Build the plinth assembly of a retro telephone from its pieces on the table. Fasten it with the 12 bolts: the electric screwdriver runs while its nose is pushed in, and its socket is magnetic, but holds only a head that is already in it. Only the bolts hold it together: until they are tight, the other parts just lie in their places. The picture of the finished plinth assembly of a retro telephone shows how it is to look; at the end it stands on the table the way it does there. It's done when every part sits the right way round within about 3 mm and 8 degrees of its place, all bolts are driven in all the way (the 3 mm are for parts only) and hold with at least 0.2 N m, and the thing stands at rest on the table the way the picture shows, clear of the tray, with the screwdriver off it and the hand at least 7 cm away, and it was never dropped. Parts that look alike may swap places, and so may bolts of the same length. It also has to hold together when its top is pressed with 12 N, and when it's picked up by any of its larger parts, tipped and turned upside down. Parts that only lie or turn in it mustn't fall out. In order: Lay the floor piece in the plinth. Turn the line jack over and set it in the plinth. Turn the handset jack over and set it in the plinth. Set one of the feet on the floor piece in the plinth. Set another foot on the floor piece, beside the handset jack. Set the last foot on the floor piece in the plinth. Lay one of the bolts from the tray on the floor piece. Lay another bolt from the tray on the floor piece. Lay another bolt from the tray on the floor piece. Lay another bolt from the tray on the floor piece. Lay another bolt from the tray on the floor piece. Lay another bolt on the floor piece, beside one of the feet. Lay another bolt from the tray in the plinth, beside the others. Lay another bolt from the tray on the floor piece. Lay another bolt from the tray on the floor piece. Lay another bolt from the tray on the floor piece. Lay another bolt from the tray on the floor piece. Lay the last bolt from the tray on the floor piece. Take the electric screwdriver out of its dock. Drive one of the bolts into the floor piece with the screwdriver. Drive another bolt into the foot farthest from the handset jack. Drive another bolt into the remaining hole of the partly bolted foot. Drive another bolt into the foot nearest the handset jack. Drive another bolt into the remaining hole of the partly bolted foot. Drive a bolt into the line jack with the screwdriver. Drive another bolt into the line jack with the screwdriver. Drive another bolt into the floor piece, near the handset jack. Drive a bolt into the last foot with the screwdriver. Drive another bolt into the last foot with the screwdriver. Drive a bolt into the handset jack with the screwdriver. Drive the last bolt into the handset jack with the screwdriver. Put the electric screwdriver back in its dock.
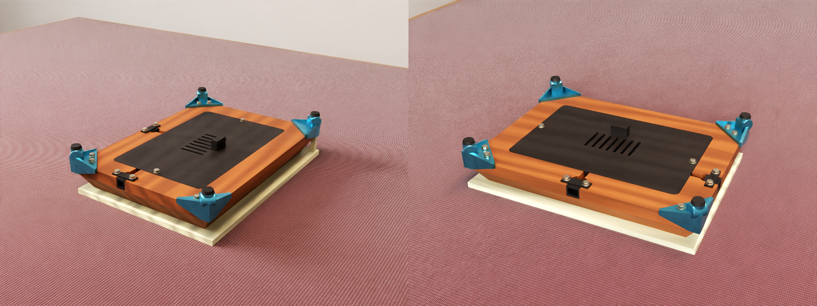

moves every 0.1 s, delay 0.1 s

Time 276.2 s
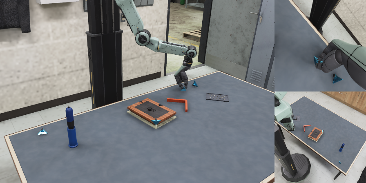C525 R586691685529592474432539562001t520541649i522568650m508553580r487549571e512605694

R500493500m500501497
R499488499r500501498
R497484498500502499500r500502499
R491482493501507499500
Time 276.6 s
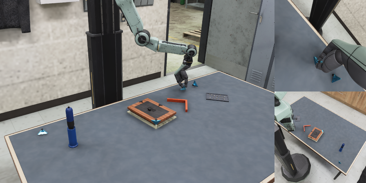C525 R586688685529592474432539562001t520541649i522569650m508554576r487550568e511605694

R484482486503512499500
R479484482503516499500
R476488480503517499500
R475491480504518499500
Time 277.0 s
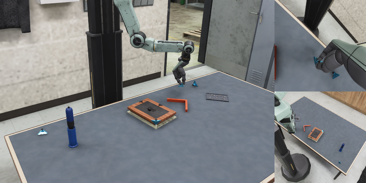C525 R580680680526592472444538574001t519541649i522569650m508554576r487552568e502608692

R474492481504518499500
R474493481503518499500
R476493481503518499500
R476494480503518499500
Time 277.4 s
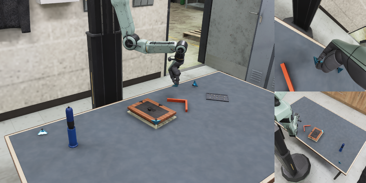C525 R568677671521594472467534588001t520541649i522569650m508554576r487552568e491612691

R476495479503518499500
R476496480504518499500
R476495480503517499500
R476496480503517499500
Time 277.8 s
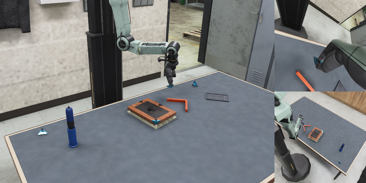C525 R557674663515595473494529596001t520541649i522569650m508554576r487552568e482613691

R475497479503518499500
R476497479503518499500
R477497479503518499500
R477497479503518499500
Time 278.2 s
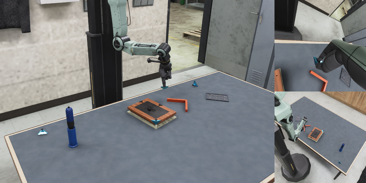C525 R546673654510596475520523595001t520541649i522568650m508554576r487552568e475614693

R475497480503517499500
R475497479503517499500
R476498478503518499500
R476499478503518500500
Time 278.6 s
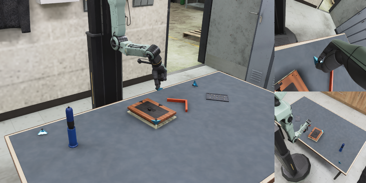C525 R535671645506597478546517587001t520541649i522568650m508554576r487552568e471614696

R476499478503517500500
R475499478503517499500
R474500479503518499500
R474500479503518499500
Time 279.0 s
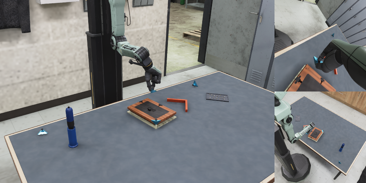C525 R524671635502599483568511573001t520541649i522568650m508554576r487552568e470614696

R474500478503518499500
R474500478503517500500
R474500478503517500500
R474500478503518500500
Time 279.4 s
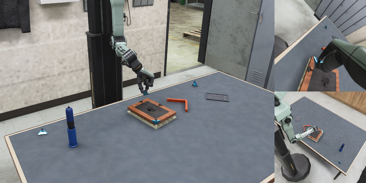C525 R513671626501599488585506552001t520541649i522568650m508554576r487552568e470614695

R475501478503518499500
R474501478503517499500
R474501478504517500500
R475502477504518500500
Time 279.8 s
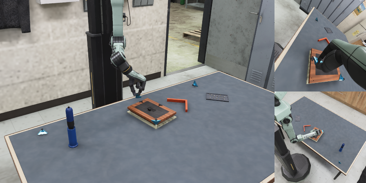C525 R501671617501600494596501527001t519541649i522568650m508554576r487552568e470614692

R475502477503517499500
R478503482502515499500t502508498
R484505487502511500500
R491504493501506501500
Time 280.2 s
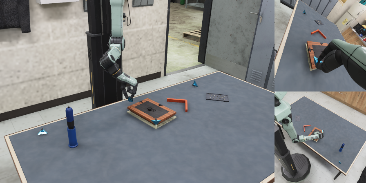C525 R491672608502600500600498502001t520541649i522568650m508554576r487552568e468613686

R497502497t501508498
hold
hold
hold
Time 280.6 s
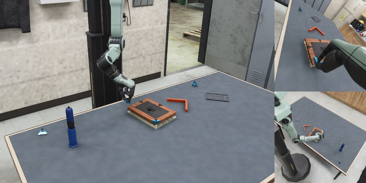C525 R488674606501600501600499496001t520541649i522569650m508554576r487552568e468613685

hold
hold
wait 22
Rt500508498
hold
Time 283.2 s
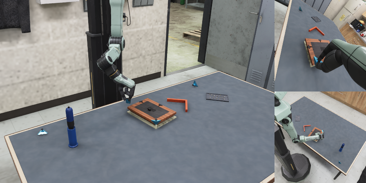C525 R488674606501600500600499497001t520541649i522569650m508554576r487552568e468613685

hold
hold
Rt501508498
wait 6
R500502500500501500500
R501509501498502502500
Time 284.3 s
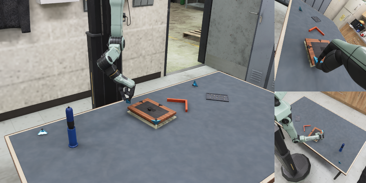C525 R488674606501600500600499496001t519541649i522569650m508554576r487552568e468613685

R502516503497502504500
R502516503497502504500
R501513501498502502500
R501511501499501501500
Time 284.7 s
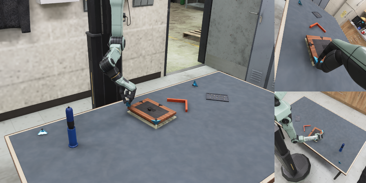C525 R489680606496600497600504493001t519541649i522569650m508554576r487552568e469614689

R500509500
R500505500t502507498
hold
R501500499
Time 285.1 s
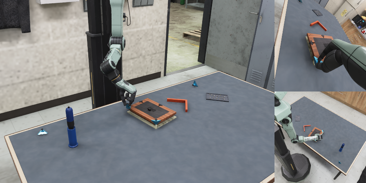C525 R489683606496600497600504493001t520541649i522569650m508554576r487552568e469614689

R502500499
R502500498
R502500499t501508498
R502500500
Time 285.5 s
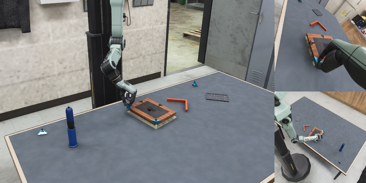C525 R490683606496600497600504493001t520541649i522569650m508554576r487552568e469614689

R502500502
R502500502t501507498
R502501502
hold
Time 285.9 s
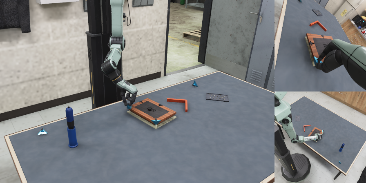C525 R490683606496600496600504493002t519540649i522568650m508554576r487552568e469614689

hold
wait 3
Rt501506499i500496499
Rt500501500i500499500
Rt500499500i500501500
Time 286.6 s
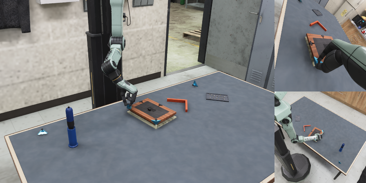C525 R490683606496600496600504493002t519539649i522568650m508554576r487552568e469614689

hold
Rt501500500i500501500
Rt501500500i500502500
Rt501497500i500504500
Rt501494499i499509500m500499505r500498504
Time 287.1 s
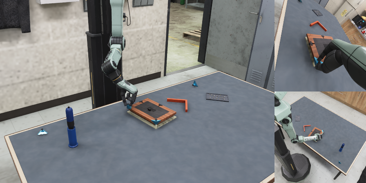C525 R490684607496600497600504493005t519537649i522569650m508554576r487552568e469614689

Rt501494499i499509500r500499506
Rt500498500i499506500m500500507r500499506
Rt500501500m500500507r500499506
Rm500500507r500498505
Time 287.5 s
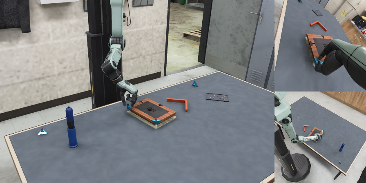C525 R491684607496600497600504493015t520531649i521578650m508553582r487550573e469614689

R500498500m500499504r500499504
R500494500t500501500m500500502
R500490500m500500501r500500501
R500486498
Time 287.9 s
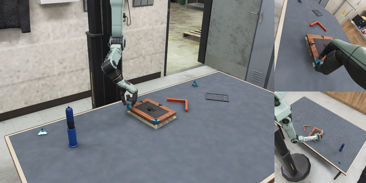C525 R491682607496600497600504493013t520533649i521579650m508552588r487549579e469614689

R500484497m500500501
R499484496
R499487496
hold
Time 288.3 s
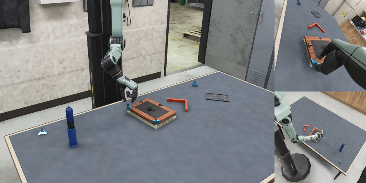C525 R490676606496600496600504493013t520533649i521579650m508552589r487549579e469614689

hold
hold
hold
R500499500
hold
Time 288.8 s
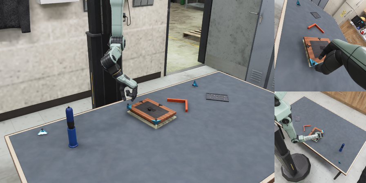C525 R490674605496600497600504493013t520533649i521579650m508552589r487549579e469614688

hold
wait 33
Re500507501
Re500512501
R500499500e500513501
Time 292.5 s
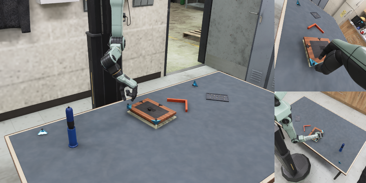C525 R490674605496600496600504493013t520533649i521579650m508552589r487549579e469615688

Re500514500
Re500516499
Re500518499
Re500519498
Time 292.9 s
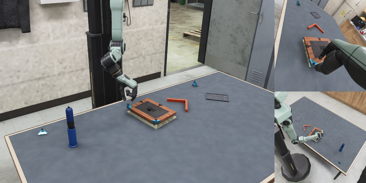C525 R490674605496600496600504493013t520533649i521579650m508552589r487549579e469621688

Re500521497
Re500521497
Re500521496
Re500520495
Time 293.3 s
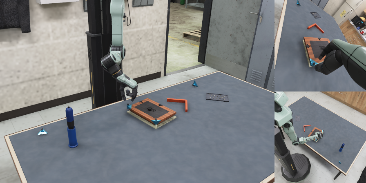C525 R490674605496600496600504493013t520533649i521579650m508552589r487549579e469630687

Re500519495
Re500518495
Re500517495
Re500515496
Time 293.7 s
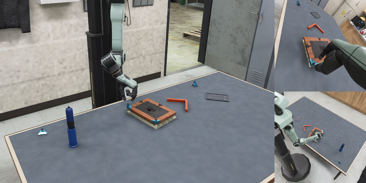C525 R490674605496600496600504493013t520533649i521579650m508552589r487549579e468638685

R501501500e500512496
hold
R500501500e500506498
hold
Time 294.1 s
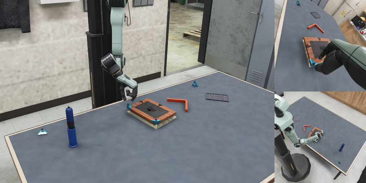C525 R490674605496600496600504493013t520533649i521579650m508552589r487549579e468643684

hold
hold
hold
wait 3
R496500498500501500500
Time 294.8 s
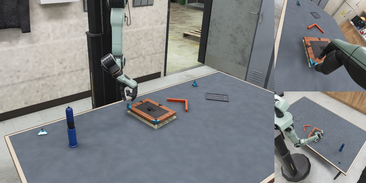C525 R490674605496600497600504493013t520533649i521579650m508552589r487549579e468645683

R486501493500504502500
R474501486500508503500
R464501480499511504500
R458502477499513506500
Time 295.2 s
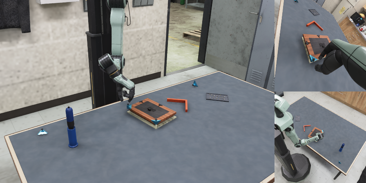C525 R484674602493600497599506486013t520534649i521579650m508552589r487549579e467644681

R456501475500513507500
R456501475500513507500
R456501474499513506500
R455501474499513506500
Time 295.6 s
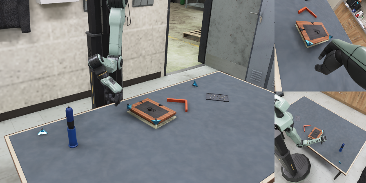C525 R465675591485599499593514467013t520534649i521579650m508552589r487549579e463643674

R455501474500514507500
R456502474499514507500
R456502473499513507500
R455502473499513507500
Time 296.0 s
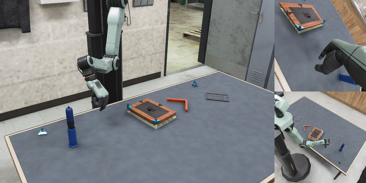C525 R445676580476597503583522449013t520534649i521579650m508552589r487549579e458639665

R455503473499513507500
R455503474499513507500
R454502474499514507500
R454501474499514506500
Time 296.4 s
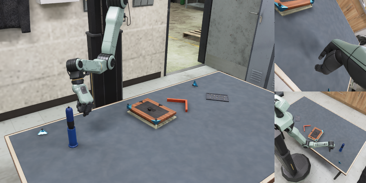C525 R425677568469595509569529433013t520534649i521579650m508552589r487549579e451634655

R454502473499513506500
R455502473499513507500
R456502474499513507500
R457501475498512507500
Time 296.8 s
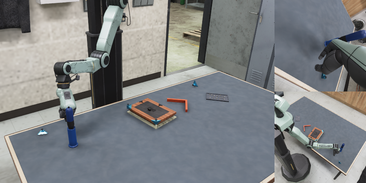C525 R404678557463592516551534421013t520534649i521579650m508552589r487549579e443626644

R460500476498512506500
R463500477498511506500
R467500479499509505500
R474501483499507504500
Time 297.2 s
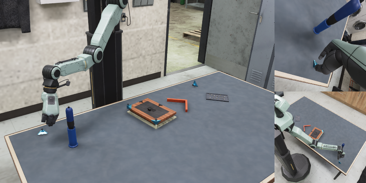C525 R386679547459588523532537413013t520534649i521579650m508552589r487549579e435614633

R485500489498504503500
hold
R500499500499500501500
R501500500
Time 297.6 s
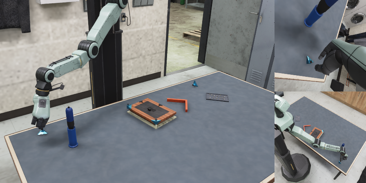C525 R378679542458587525524538411013t520534649i521579650m508552589r487549579e431606627

hold
hold
hold
hold
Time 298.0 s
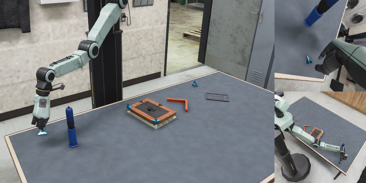C525 R378679542457587525524537410013t520534649i521579650m508552589r487549579e431606627

hold
hold
hold
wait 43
R500505503
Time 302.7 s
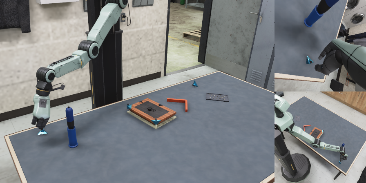C525 R378679542457587525524537410013t520534649i521579650m508552589r487549579e431606627

R500513506501500500500
R500519508
R500520508501500500500
R499518507
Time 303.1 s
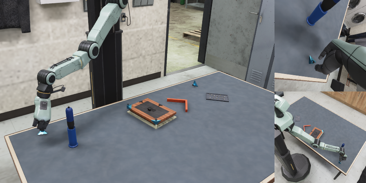C525 R378684544457587526524538411013t520534649i521579650m508552589r487549579e431607628

R498512504
R498508502
R499507501
R499505501
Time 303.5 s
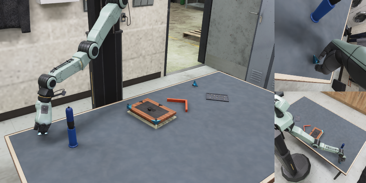C525 R378690546457587526524539411013t520534649i521579650m508552589r487549579e430607628

hold
hold
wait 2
Rt500501500i500498500
Rt499505500i500495500
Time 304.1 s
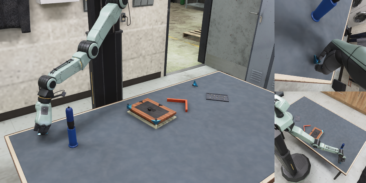C525 R377691546457587526524539411013t520534649i521579650m508552589r487549579e430607628

Ri500495500
Rt500505500i501494500
Rt500505500i501494500
Rt500504500i500499500
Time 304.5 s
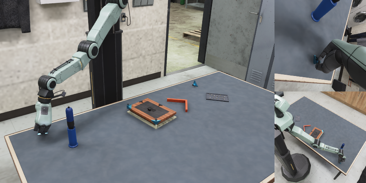C525 R377691546457587526524539411004t519539649i521572650m508552589r487549579e430607628

Rt500500499i500499500
Rt501503499i501495499m500500499
Rt501507498i502491497m500500496r500500496
Ri501492497
Rt501508498m500500496
Rm500500496r500500497
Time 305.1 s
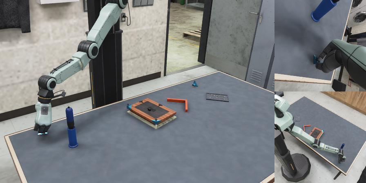C525 R377691546457587526524539411001t520541648i522569650m508552586r487549576e430607628

Rm500500496r500500497
Rm500500496r500500497
Rm500500496r500501497
Rm500500496r500501497
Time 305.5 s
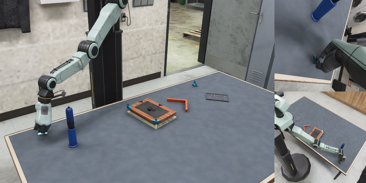C525 R377691546457587526524539411001t520541648i522569650m508553581r487549573e430607628

Rm500500497r500501497
R500498500m500501497r500501497
R500493500r500501498
R502488501r500502499
